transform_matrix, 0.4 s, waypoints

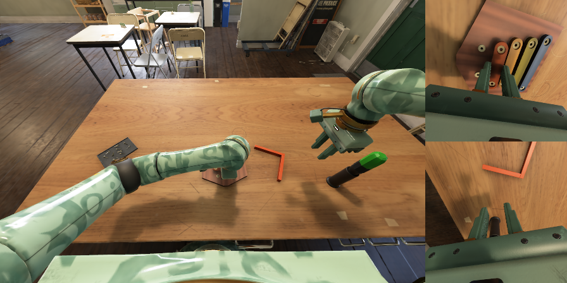R 399 -338 183, 0 0 -100, 100 4 0, 29. L 418 -53 41, 28 1 -96, 96 3 28, 20. Base. Camera 161 -1 553, 60 -1 -80, -1 -100 0
right matrix: -0.039 0.999 0.000 0.399 0.999 0.039 0.004 -0.338 0.004 0.001 -1.000 0.183; gripper: 0.029
left matrix: -0.037 0.958 0.284 0.418 0.999 0.035 0.015 -0.053 0.004 0.285 -0.959 0.041; gripper: 0.020
base: 0.000 0.000 0.000

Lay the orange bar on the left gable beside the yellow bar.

right matrix: -0.039 0.999 0.001 0.399 0.999 0.039 0.004 -0.337 0.004 0.001 -1.000 0.183
left matrix: -0.038 0.958 0.285 0.417 0.999 0.035 0.013 -0.053 0.003 0.285 -0.958 0.035; gripper: 0.016
